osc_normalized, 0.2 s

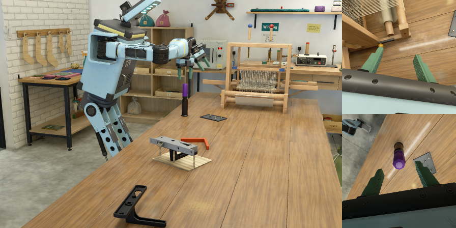R 457 37 253, 0 0 -100, 71 70 1, 70. L 540 350 282, 57 0 -82, -41 -86 -29, 67. Base. Camera 966 -2407 637, -23 94 -24, 97 24 1

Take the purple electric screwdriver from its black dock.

[0.000, 0.000, 0.000, 0.000, 0.000, 0.000, -0.27, 0.000, 0.000, 0.000, 0.000, 0.000, 0.000, -0.22, 0.000, 0.000, 0.000]
